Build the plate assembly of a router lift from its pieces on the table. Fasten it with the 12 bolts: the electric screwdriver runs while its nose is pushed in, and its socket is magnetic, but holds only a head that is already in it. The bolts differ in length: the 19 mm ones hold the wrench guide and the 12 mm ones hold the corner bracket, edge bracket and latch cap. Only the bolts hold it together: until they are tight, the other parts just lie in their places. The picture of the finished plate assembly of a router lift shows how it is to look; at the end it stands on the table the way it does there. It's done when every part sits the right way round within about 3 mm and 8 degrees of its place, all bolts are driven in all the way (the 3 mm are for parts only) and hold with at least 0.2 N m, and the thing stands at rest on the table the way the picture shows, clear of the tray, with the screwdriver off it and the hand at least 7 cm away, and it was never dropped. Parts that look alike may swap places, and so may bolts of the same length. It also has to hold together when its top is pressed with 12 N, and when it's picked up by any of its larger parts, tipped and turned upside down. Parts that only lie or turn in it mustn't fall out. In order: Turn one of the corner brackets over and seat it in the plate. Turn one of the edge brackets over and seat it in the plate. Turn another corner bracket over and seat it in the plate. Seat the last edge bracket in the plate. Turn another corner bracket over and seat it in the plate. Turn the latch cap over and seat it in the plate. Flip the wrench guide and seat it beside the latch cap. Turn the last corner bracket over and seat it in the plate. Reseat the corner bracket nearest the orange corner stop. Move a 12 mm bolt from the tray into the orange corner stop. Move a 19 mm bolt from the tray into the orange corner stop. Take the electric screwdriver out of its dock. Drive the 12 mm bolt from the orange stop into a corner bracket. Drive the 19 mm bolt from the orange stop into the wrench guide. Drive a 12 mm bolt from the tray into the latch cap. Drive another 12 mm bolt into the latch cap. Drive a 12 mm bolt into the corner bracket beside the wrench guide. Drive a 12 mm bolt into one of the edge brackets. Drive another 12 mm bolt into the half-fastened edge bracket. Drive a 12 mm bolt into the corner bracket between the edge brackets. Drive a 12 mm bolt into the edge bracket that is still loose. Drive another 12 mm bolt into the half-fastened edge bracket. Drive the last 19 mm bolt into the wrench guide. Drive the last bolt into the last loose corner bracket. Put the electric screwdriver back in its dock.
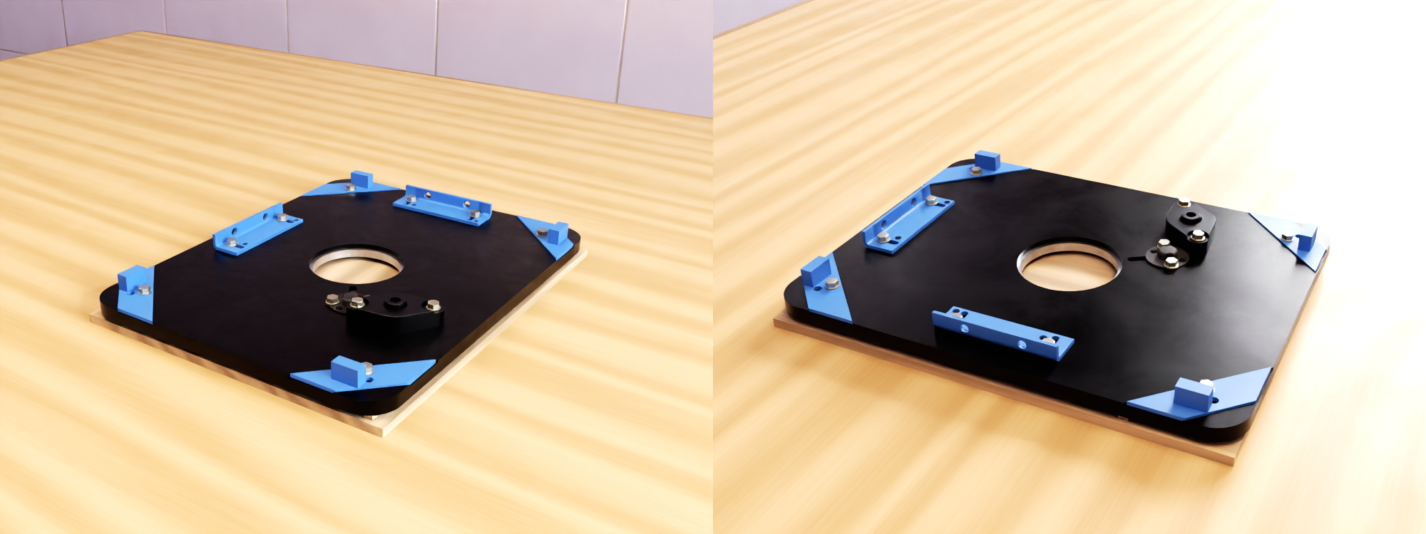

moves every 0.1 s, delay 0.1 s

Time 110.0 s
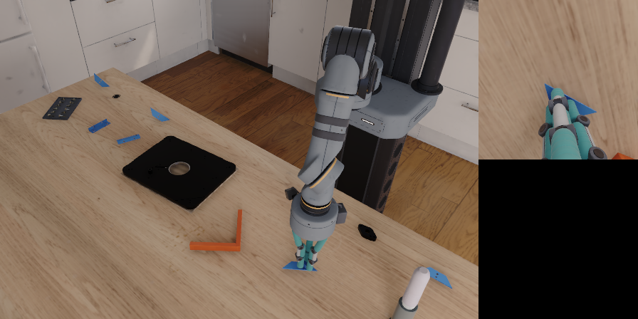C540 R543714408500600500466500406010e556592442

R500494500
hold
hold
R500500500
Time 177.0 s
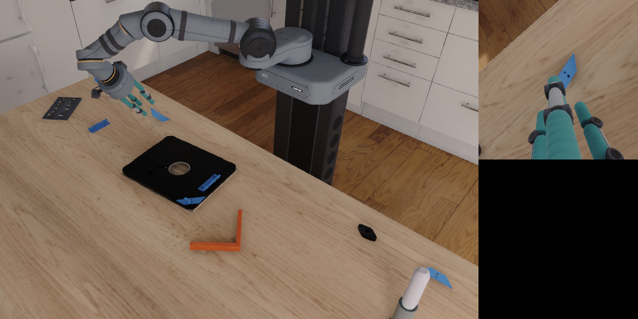C540 R418708570533582546580501440042e445620541

R508520511500499500500
R507518510
R505514508
R503509504
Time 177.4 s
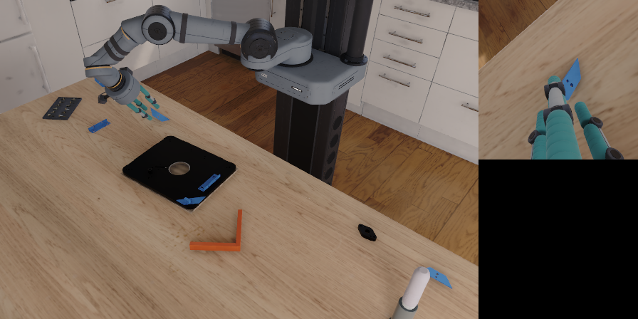C540 R421716574533582546580501440042e445623542

R502505502
hold
hold
R500500500500500500483
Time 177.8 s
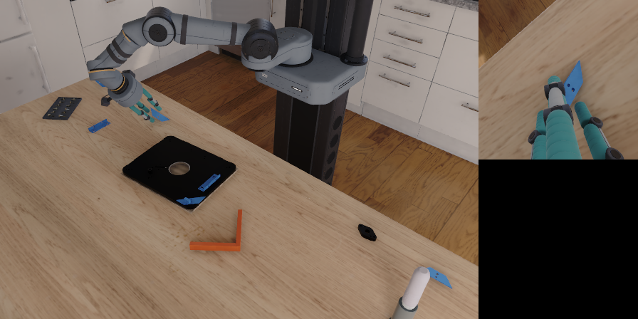C540 R421718575533582546580501441042e445623543

hold
hold
hold
hold
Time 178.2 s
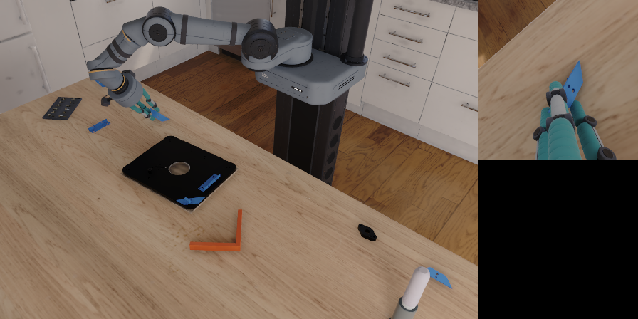C540 R421718575533582546580501441027e445623543

R499498500
R499496500
R500495500
R501496500
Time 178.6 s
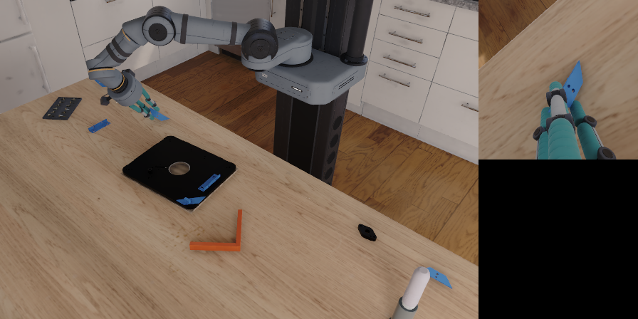C540 R421716575533582546580501441027e445622543

R501497500
hold
hold
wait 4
R500500500499499499500
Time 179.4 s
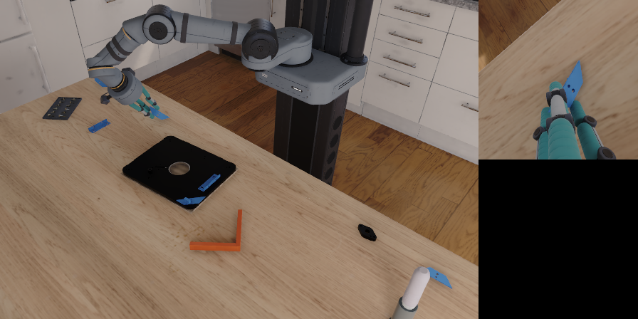C540 R421716575533582546580501441027e446622543

R500500499498495498500
R499500499497489495500
R500500498495480491500
R500501498493471487500
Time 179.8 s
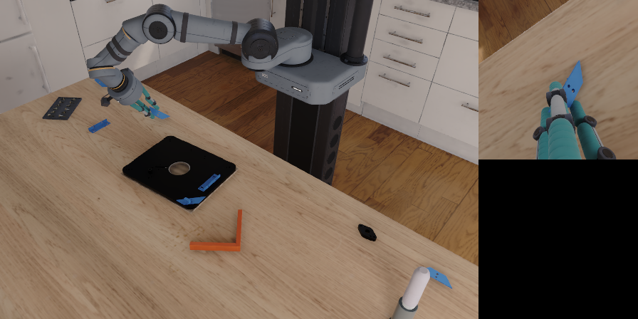C540 R421716575532582548589492455027e446621542

R500501497492465485500
R500501496492464483500
R501500495492463482500
R501499496493463481500
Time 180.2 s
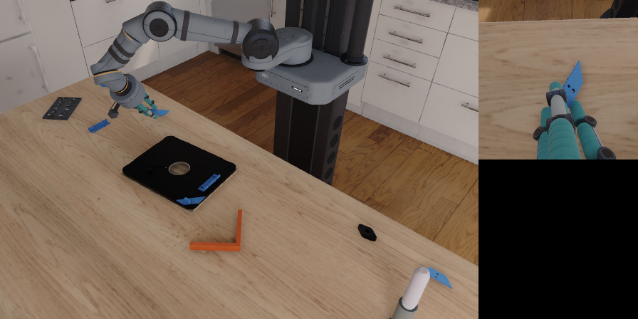C540 R421716573525581553594466509027e447617538

R502498497494463480500
R503498498495463480500
R504498498496464479500
R504498497496464479500
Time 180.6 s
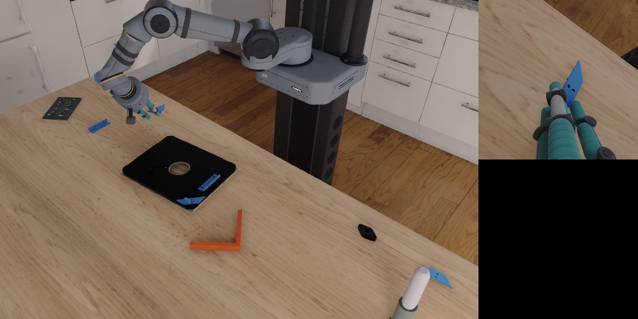C540 R422715572518579559561444556027e448613535

R503499498497464478500
R503499499498465477500
R504500499499465476500
R504500500499466476500
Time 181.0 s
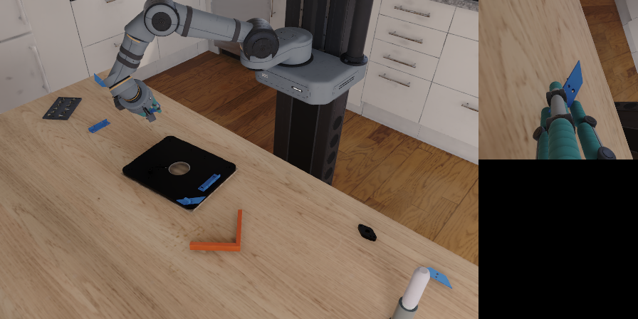C540 R424715571511576564503436576027e449611531

R504500501500466476500
R504500501501466475500
R504500500501466474500
R503498501502467474500
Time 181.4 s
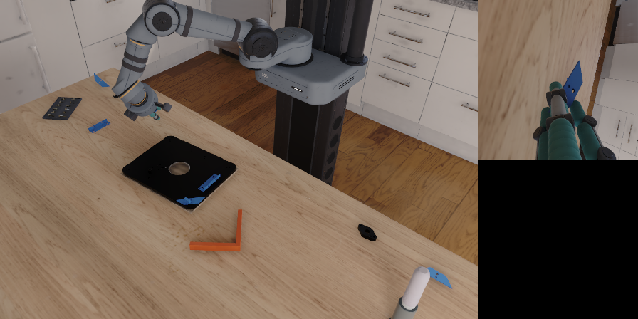C540 R425715572506573568450443565027e449610529

R503497503503467474500
R503497503504468474500
R502497502504469473500
R502496502505469472500
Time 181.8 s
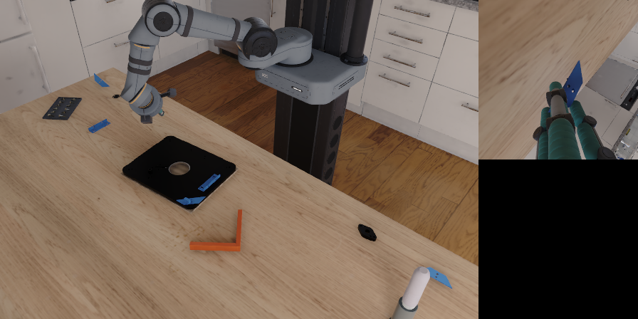C540 R426714572499569572408471527027e450609527

R501493503506469471500
R500491502507469471500
R500490502507470471500
R500489502508471471500
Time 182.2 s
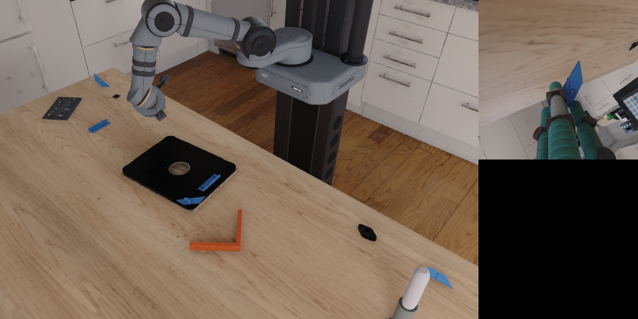C540 R426711573493564576403513481027e450609525

R498490502509472470500
R498492502509472470500
R498495501510473469500
R498496501511473469500
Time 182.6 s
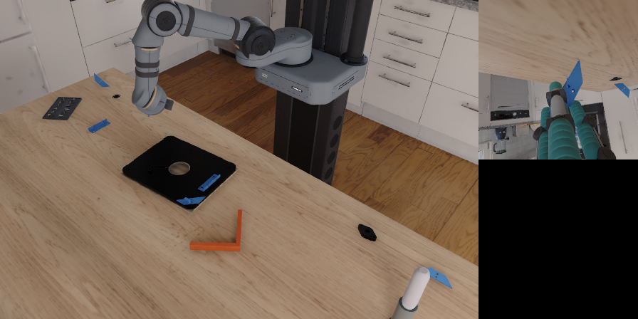C540 R426707574487558580440560447027e451608522

R497498500511474468500
R497499499512475468500
R497501499511478472500
R498502499508483478500
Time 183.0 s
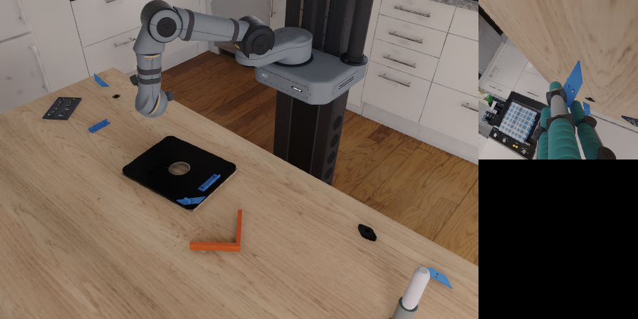C540 R425707574482551584494584447027e451612519

R498505498504489486500
R500506496500495493500
R502507493497498497500
R503508489495499498500
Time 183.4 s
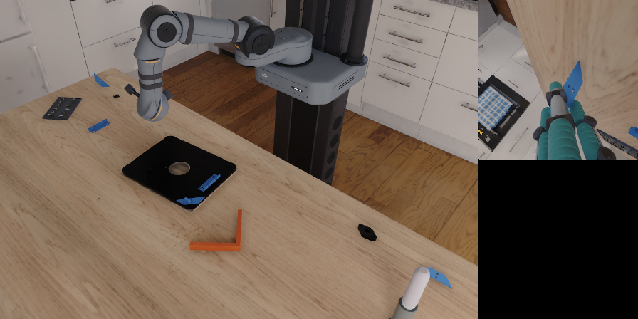C540 R424709572480553583512585449027e451613518

R504510487493500498500
R504512487493501498500
R503514488493501498500
R502515489493500499500
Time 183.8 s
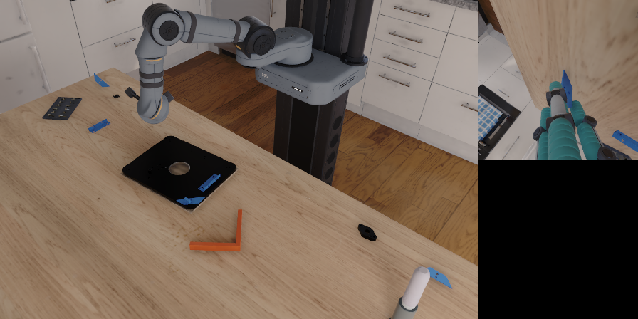C540 R426713566482560578514580441027e453611516

R502515490492500499500
R502515492492500499500
R502511494494500499500
R501508496496500499517
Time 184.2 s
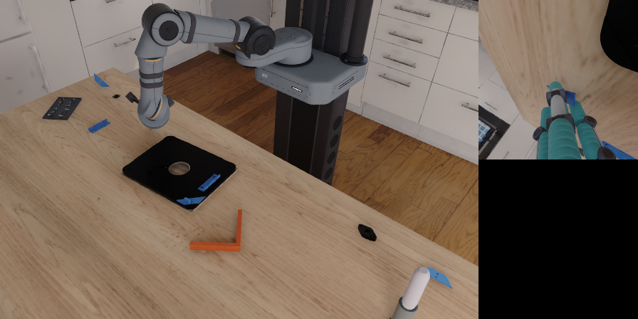C540 R427719562483568571515573434027e452612517

hold
R500501500
hold
hold
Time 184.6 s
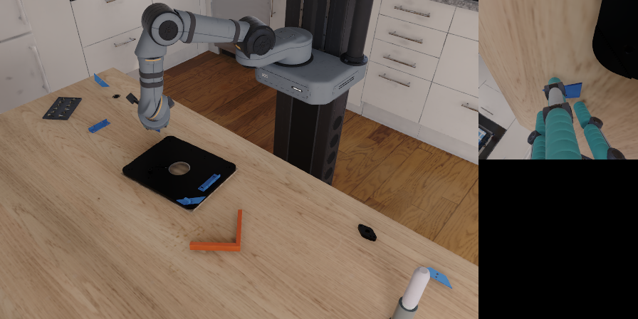C540 R427720562483569570515572433044e452611517

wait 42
R500499500
R500496500
R500491500499502501500
R500487501497505502494
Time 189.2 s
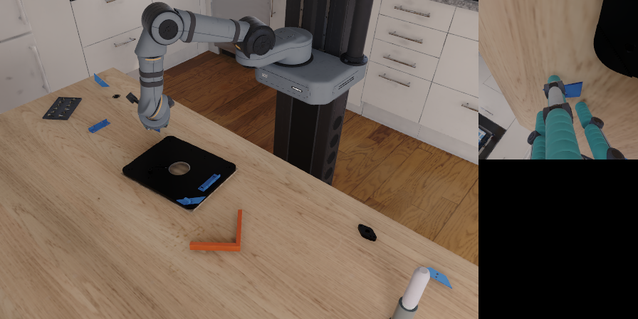C540 R427719562483569570516572433044e452611517

R500486501493510505500
R499488502489517509500
R498492502485525512500
R498497503482531514500
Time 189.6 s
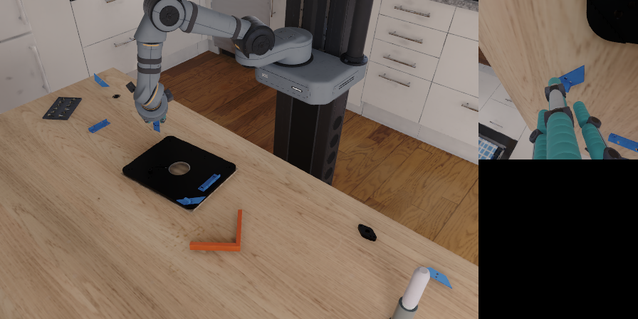C540 R427714562487575565499566425038e453602523

R498500503480536515500
R498501503480539515500
R498501503481540514500
R497501502481541512500
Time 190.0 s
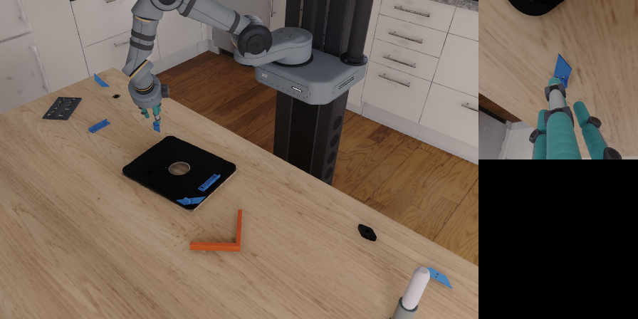C540 R426713564499590543441534427038e453593540

R497501502481542511500
R497501503481542510500
R498500503483539508500
R497500502485535505500
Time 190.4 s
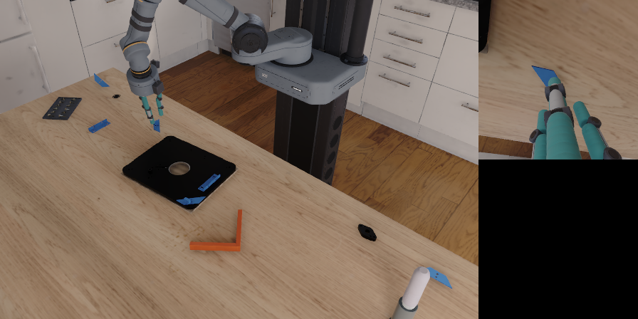C540 R425713564502598520407509464038e453589552

R498501501488527503500
R498501501491518502500
R499500501495510501500
hold
